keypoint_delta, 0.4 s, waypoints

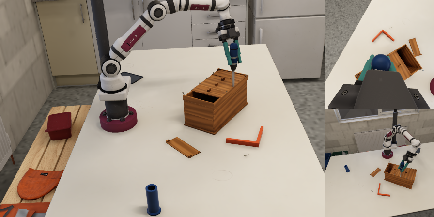R 250 702 1604, 15 87 -47, -96 0 -29, 33. Camera 975, -4 49 87, 100 8 0

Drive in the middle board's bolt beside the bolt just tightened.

R501504500468500490532500510
